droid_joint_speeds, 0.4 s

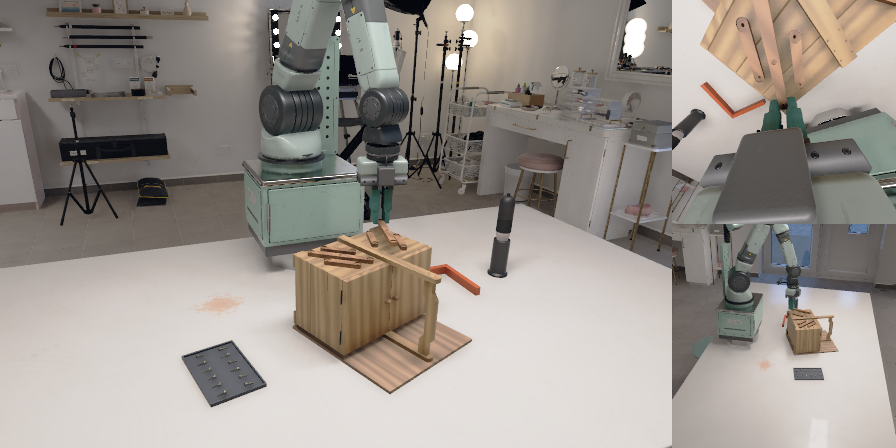R joints -17 19 4 142 -3 18 37, 277 78 194, 1 1 -100, -24 -97 -1, 12. Camera 1160 -374 549, -87 35 -35, 37 93 2

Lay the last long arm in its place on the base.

[-0.03, 0.05, -0.02, 0.00, -0.02, -0.04, 0.03, 0.94]
